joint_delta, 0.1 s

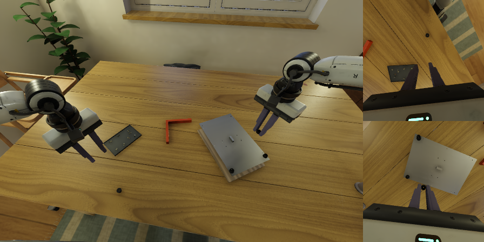R joints 102 47 -118 91 -81 71 -85, 500 -283 899, 0 0 -100, 81 58 0, 16. L joints 74 68 -86 116 -100 83 -76, 391 310 879, 0 0 -100, -83 56 0, 36. Torso joints 388. Base. Camera 148 3 1353, 65 2 -76, 4 -100 0

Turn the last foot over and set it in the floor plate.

R529541473530502497509498 L510455503479501518497500 T495 B501500516
